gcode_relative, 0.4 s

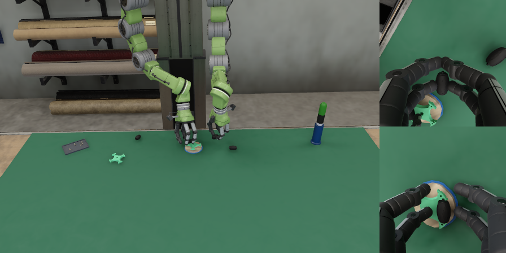R 440 34 32, 42 7 -91, -72 -59 -37, 30, tips 18 -23 147, 18 23 146, -18 23 147, -18 -23 147. L 423 183 59, -21 -3 -98, 77 61 -18, 0, tips 18 3 146, 18 -7 146, -18 -14 146, -18 14 145. Base. Camera 1722 96 963, -83 -3 -55, -1 100 -3

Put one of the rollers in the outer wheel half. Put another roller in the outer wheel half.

T1 G91 G1 X-2.0 Y-11.0 Z23.8 A-1.0 B0.6 C1.2 S32.7
T1 M100 (thumb) 0.0 -1.4 0.0
T1 M100 (index) 0.0 1.2 -0.1
T1 M100 (ring) 0.0 -1.1 0.0
T2 G91 G1 X4.1 Y-32.5 Z3.6 A-1.2 B7.5 C-0.1 S0.0
